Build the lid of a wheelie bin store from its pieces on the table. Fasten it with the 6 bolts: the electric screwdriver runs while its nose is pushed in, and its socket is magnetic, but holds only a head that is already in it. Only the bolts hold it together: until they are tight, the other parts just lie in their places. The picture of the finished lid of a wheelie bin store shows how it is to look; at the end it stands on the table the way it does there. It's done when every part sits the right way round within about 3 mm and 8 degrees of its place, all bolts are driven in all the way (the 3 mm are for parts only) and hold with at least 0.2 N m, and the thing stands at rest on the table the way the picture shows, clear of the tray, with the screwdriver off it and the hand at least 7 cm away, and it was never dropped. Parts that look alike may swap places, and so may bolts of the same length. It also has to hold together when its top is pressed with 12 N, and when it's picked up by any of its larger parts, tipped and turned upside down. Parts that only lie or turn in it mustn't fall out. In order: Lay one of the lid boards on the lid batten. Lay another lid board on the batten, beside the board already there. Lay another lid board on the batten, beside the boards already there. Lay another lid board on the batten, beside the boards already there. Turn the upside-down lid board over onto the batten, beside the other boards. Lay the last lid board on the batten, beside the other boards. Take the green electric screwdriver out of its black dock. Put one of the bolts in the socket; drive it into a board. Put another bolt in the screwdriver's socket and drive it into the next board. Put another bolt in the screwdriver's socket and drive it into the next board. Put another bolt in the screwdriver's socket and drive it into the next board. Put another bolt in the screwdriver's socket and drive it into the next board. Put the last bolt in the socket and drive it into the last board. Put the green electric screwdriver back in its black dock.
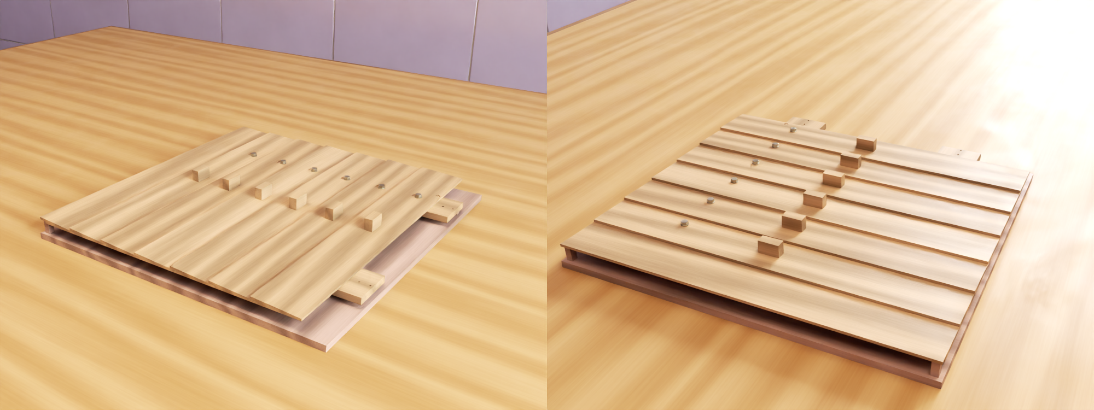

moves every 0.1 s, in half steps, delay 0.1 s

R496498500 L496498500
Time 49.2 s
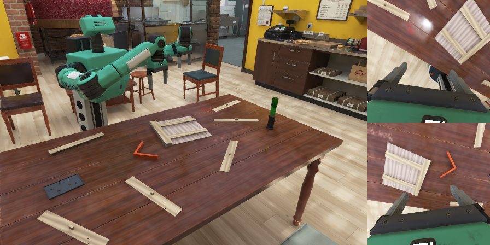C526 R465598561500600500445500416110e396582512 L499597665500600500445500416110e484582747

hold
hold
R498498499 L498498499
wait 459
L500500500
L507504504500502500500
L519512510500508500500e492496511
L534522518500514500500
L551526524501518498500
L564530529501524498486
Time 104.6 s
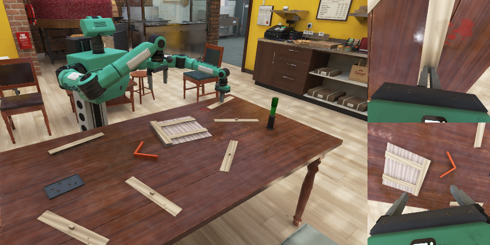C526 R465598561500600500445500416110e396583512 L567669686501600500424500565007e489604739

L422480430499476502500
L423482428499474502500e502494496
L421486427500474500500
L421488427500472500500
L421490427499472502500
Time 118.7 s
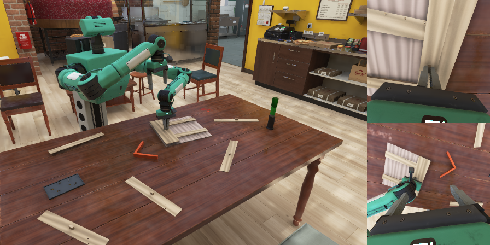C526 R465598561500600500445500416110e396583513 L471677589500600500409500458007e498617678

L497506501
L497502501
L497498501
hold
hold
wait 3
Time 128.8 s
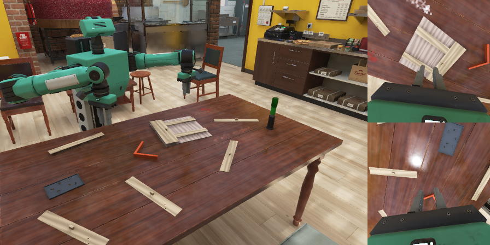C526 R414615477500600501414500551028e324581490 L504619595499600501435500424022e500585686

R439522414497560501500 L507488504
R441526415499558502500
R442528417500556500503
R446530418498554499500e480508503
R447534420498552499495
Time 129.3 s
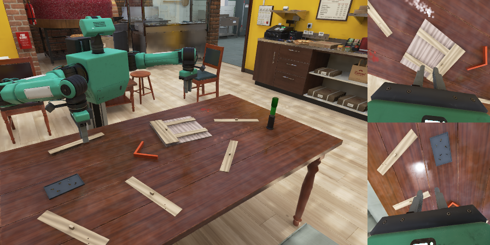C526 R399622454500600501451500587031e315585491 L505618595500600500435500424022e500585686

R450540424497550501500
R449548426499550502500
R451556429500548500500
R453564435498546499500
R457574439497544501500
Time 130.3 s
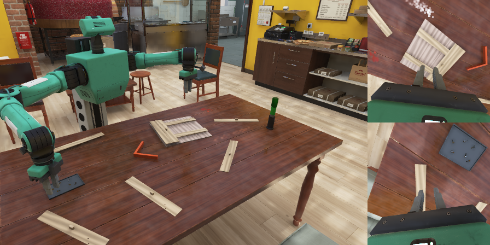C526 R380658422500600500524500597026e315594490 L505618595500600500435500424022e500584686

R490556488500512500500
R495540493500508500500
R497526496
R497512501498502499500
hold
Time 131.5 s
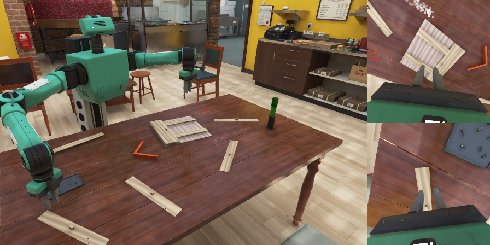C526 R379668420501600500531500595026e319597489 L505617595500600500435500424022e502584685

B535514489
B543517487
B549519485
B554520483
B556521483
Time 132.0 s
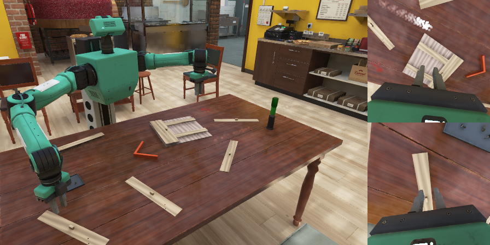C526 R390668414500600500535500594026e335597486 L525618583500600500432500427022e527585672

B554521483
B550519485
B544517486
B535514489
B524510492
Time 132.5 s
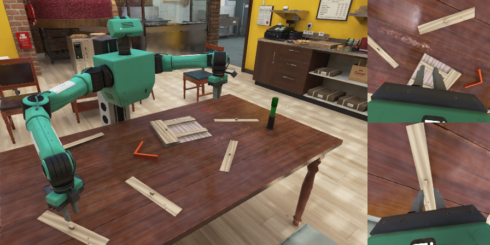C526 R404669406500600500540500591026e351597481 L548618567500600500428500431022e554584657

B513505496
hold
hold
hold
hold
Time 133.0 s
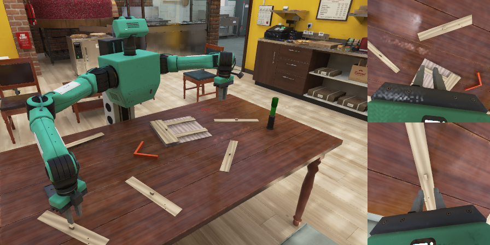C526 R406668404501600500542500591026e353597480 L551617564500600500427500431022e557584655

hold
hold
hold
hold
L501498503
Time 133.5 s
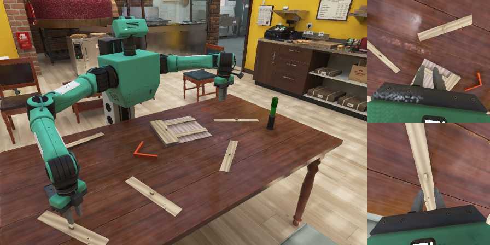C526 R406668404500600500541500591026e353597480 L551618564500600500427500431022e557584655

hold
hold
L498498504
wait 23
R495502504
R491508504500500500503
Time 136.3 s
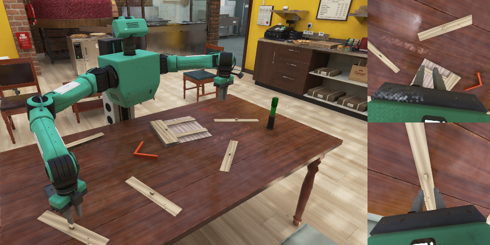C526 R406669404500600500541500591026e353597480 L551618564500600500427500431022e557584655

R483520507
R476530508500500500495
R476534508
R481536506
R490532506
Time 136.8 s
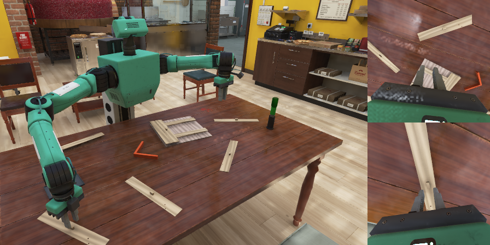C526 R401677405500600500541500591024e351600481 L551618564500600500427500431022e557584655

R495526504
R500516504
R501508503
R501502503
R501498503497500501500
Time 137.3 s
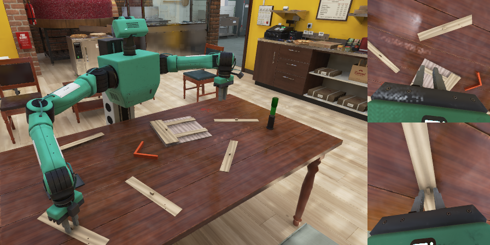C526 R401682406500600500541500591024e351601481 L551618564500600500427500431022e557584655

R500496504497500501476
R498496504
hold
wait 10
R501494503
R502490505
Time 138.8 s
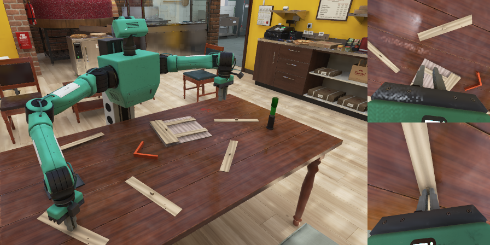C526 R400682406500600499541501591007e351601481 L551618564500600500427500431022e557584655

R503482511
R508472523500498500500
R518464539500494500500
R526460559500490500500
R533460578500484500500
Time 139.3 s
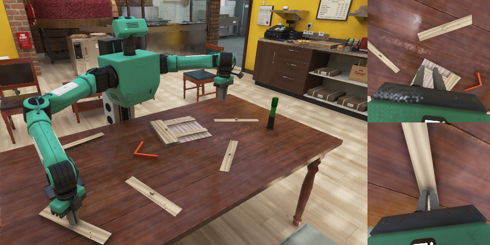C526 R403676411500600499539501592007e345599483 L551618564500600500427500431022e557584655

R538464590502478501500
R543470595503474499500
R544474597503470499500
R543476599502468501500
R543480599500466500500
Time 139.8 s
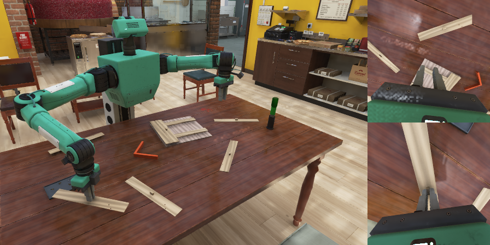C526 R413668435500600499517501598007e336597487 L551618564500600500427500431022e557584655

R543484599500464500500e497492501
R545486600503462499500
R546488601503460499500
R545490603502458501500
R547488604500458500500
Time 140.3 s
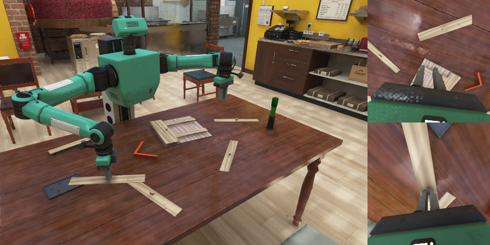C526 R424665460500600500484500599007e336596487 L551618564500600500427500431022e557584655

R545490603500456500500
R544492605502454501500e533496484
R544494602502454501500 Le500506496
R546496601503452499500e550496479
R546498601502452501500
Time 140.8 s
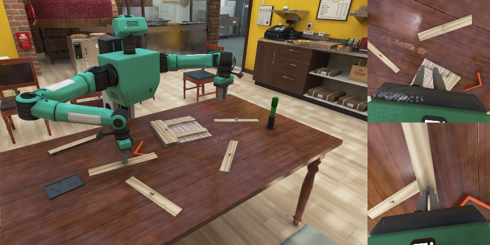C526 R435663487500600499446500584007e344596483 L551618564500600500427500431022e557585655

R549494605500452500500
R547494608500452500500e576498476
R545494607501452498500 Le497502496
R544496605501452498500e593494479
R544500602500452500500
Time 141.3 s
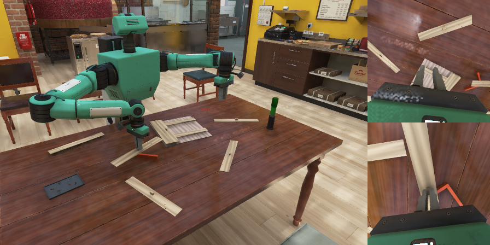C526 R446663514500600500415500553007e364596478 L551618564500600500427500431022e557585655

R547494599500454500500
R543498599502456501500
R543502599502456501500e615502500
R544504597501458498500
R545504600501460498500
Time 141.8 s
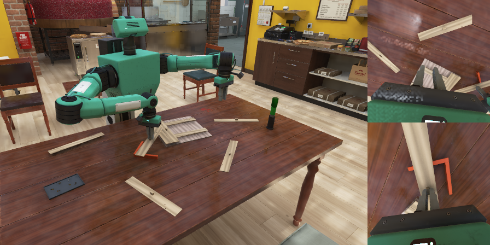C526 R458663540500600500401500515007e394596478 L551618564500600500427500431022e557584655

R543506599500462500500
R544508597500464500500e625508534
R544510597500466500500
R544510597501468498500
R544510593503470499500
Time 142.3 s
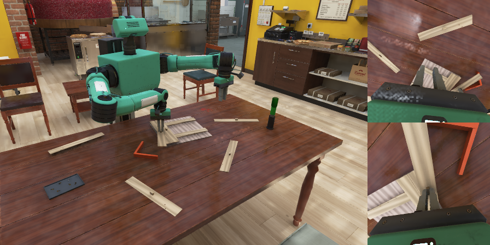C526 R469666566499600499402499481007e425599488 L552618565500600500427500431022e557585655

R541514589503474499500
R539516581500478500500
R533518571500482500500e573512554
R527518560501486498500
R521518547501490498500
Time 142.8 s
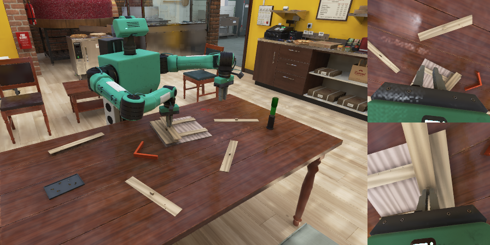C526 R479670587499600500408499462007e446602503 L552618565500600500427500431022e557585655

R512514533
R507510522
R502506510
R499502502
hold
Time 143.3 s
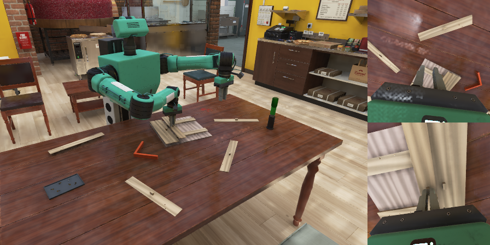C526 R481673594500600500409500459007e451605507 L552618565500600500427500431022e557585655

hold
R497498501500498500500
hold
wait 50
R497500501
R495506502
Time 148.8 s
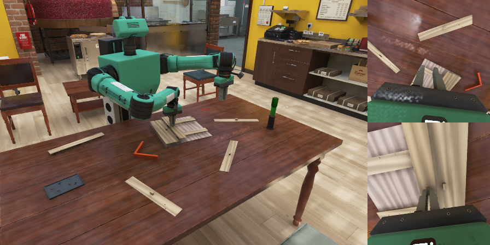C526 R481673594500600500409500458007e451605507 L552618565500600500427500431022e557585655

R490512502
R490514502
R495512502501500498500
R500508500
R501504498
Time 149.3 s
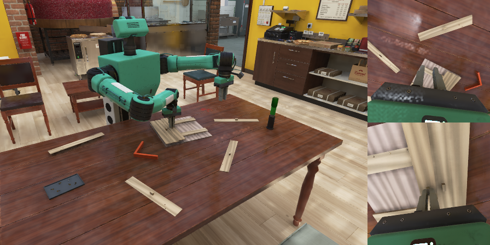C526 R480677594500600501409500458007e450607507 L552618565500600500427500431022e557585655

R500502500
R498500504
R495500504
R494500503
R493500501
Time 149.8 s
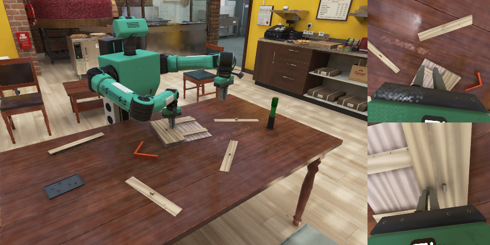C526 R480677594500600500409501458007e451607507 L552618565500600500427500431022e557585655

R493500496
R496500495
R498502495
R500504496
R501504498
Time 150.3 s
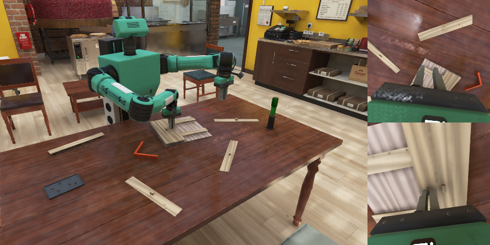C526 R480677594500600501409501458007e450607507 L552618565500600500427500431022e557585655

R500504500
R497506501
R497502501
R497500501
hold
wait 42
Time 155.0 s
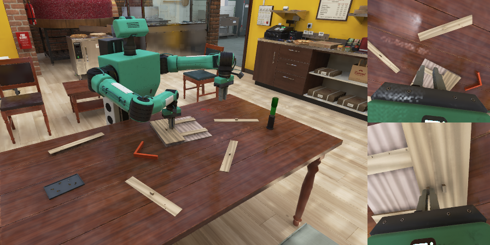C526 R480677594500600501409500458007e450607507 L552618565500600500427500431022e557585655

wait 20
R497500501500500500515
hold
hold
hold
R498496499
R498490499
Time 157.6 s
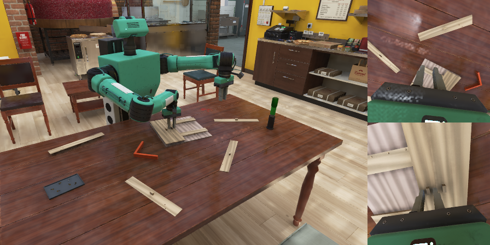C526 R480678594500600501409500458022e450607507 L552618565500600500427500431022e557585655

R500484496
R500474487
R498468474498504499500
R495466454500510500500
R491468436500518500500
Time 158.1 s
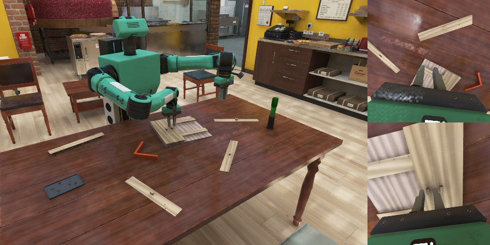C526 R480671588500600500408500461022e446603503 L552618565500600500427500431022e557585655

R492470417500528500500
R490476407500538500504
R489480397500546500500
R485482395500552500500
R487484396500556500500
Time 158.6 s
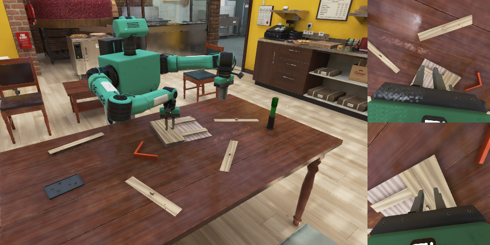C526 R478665564500600501400500495026e425599488 L552618565500600500427500431022e557585655

R489486397499562502500e413486463
R490488395499566502500
R489492392498570499500
R488496390498574499500
R489494388500576500500
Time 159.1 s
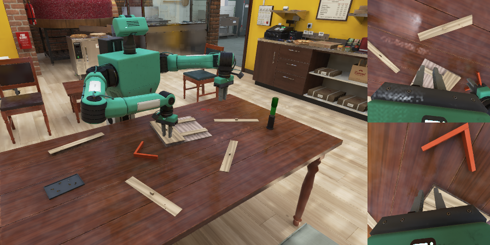C526 R477663536500600500415500553026e403597480 L552618565500600500427500431022e557584655

R490496386500578500500
R489496388499580502500
R489496388497580501500e451494495
R490496391498578499500
R488496394498574499500
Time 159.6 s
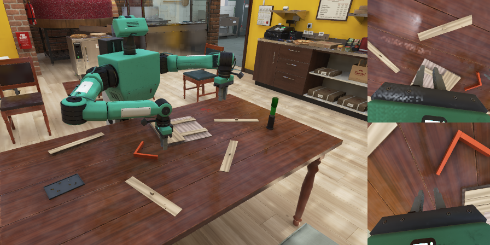C526 R475663506500600500471500596026e387597477 L551618565500600500427500431022e557586655

R488496394500572500500
R487502396499566502500
R487504396499564502500
R488506399498558499500e489498499
R487506400498554499500 Le499494497
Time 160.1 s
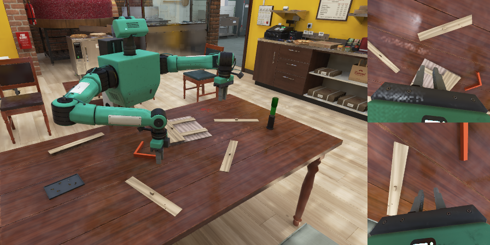C526 R472663478500600501530499595026e380597477 L551618564500600500427500431022e557586655

R489504404498546499500e503502499
R493504410497540501500
R493510422499532502500
R494508434498524499500
R493512449498516499500
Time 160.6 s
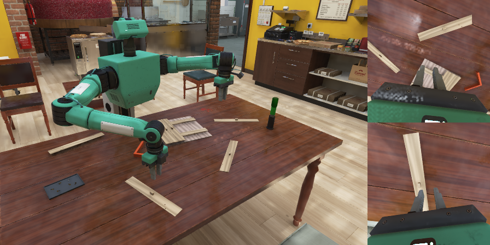C526 R471666455500600501561499580026e381598477 L552618564500600500427500431022e557585655

R495510459498510499500
R498506474
R499504488
R499500497
hold
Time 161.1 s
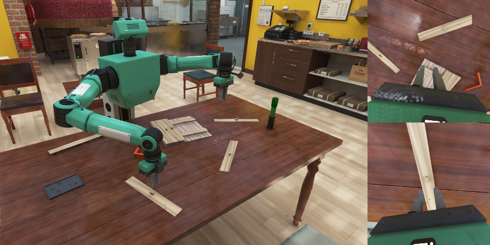C526 R470668449500600500564500577026e382599477 L551618564500600500427500431022e557585655

R499498502
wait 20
R499500502
R497506505
R494516508500500500503
R490528511
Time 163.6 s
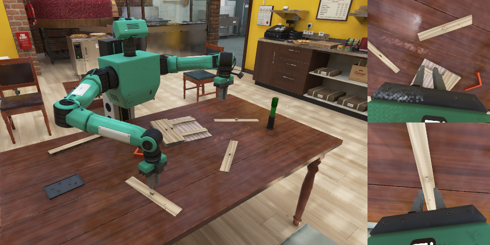C526 R470670449500600500564500577028e381600477 L551618564500600500427500431022e557585655

R487536511499500502496
R490540511
R494540508
R495534504
R498524504
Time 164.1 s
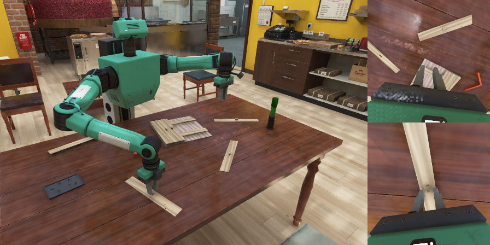C526 R468680451499600500564500577024e380604477 L551618564500600500427500431022e557585655

R498514504
R499504502
hold
R499498502
R499498502500500500476
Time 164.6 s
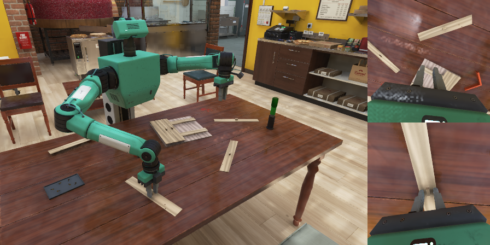C526 R467682451499600500564500577024e381605477 L551618564500600500427500431022e557585655

hold
hold
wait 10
R501494503
R502490505
R502480510500498500500
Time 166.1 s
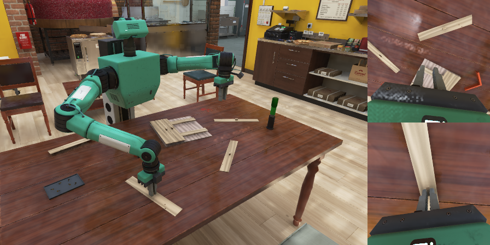C526 R468682451499600500564500577007e381604477 L551618564500600500427500431022e557585655

R501470519
R504460536500492500500
R508458554500486500500
R512458572500476500500
R515460587500468500500
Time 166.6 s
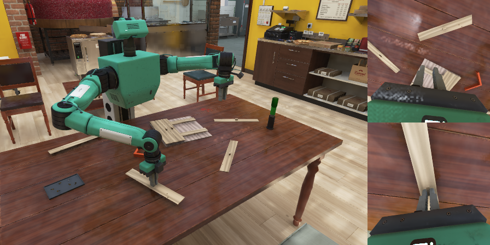C526 R469673461500600500556501583007e378601477 L551618564500600500427500431022e557585655

R517466597500460500500e507484499
R517470601502452501500
R518476604502448501500
R518482604503444499500
R517484606501440498500
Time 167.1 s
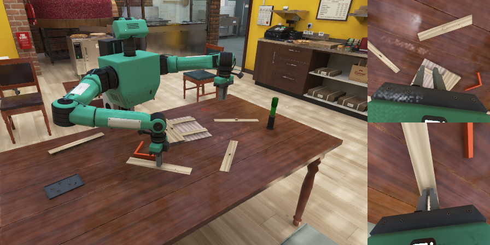C526 R473666487500600500516500599007e381598477 L551618564500600500427500431022e557585655

R518486609500438500500
R518488609500436500500e546492502
R517490606502434501500 Le500502496
R516492603502434501500e554494504
R519496602502434501500
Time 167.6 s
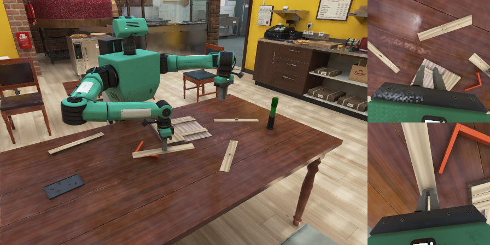C526 R477664515500600500458500591007e392597478 L551618565500600500427500431022e557586655

R520490599501436498500
R518496600500434500500
R518498600500434500500
R518500600502434501500
R517500601503434499500e578500523
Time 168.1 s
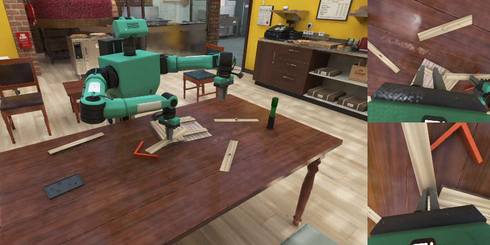C526 R481663540500600500414500552007e410597482 L552618564500600500427500431022e557585655

R515502605501436498500
R515502605500438500500
R514502602500440500500
R514504602500444500500
R515510600501448498500
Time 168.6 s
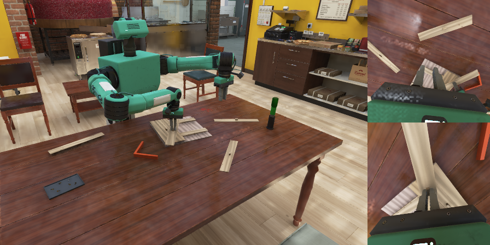C526 R485664567500600500400500498007e432598492 L552618565500600500427500431022e557586655

R516514599503452499500
R516516594502458501500
R513516586500466500500
R510518575501472498500e556510552
R507520560501480498500
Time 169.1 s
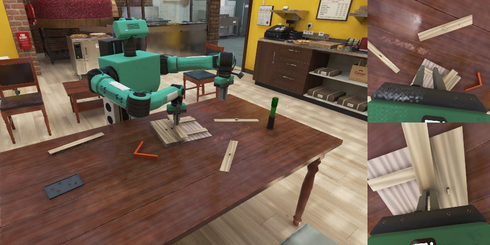C526 R488669591499600500407500463007e451601507 L552618565500600500427500431022e557586655

R505520543501488498500
R502518530500494500500
R501512519
R500506509
R498502504
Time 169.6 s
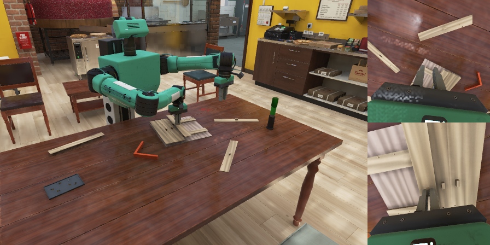C526 R490673598499600500409500458007e456604513 L552618565500600500427500431022e557585655

hold
hold
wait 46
R496504498
R493512496499498497500
R493516496
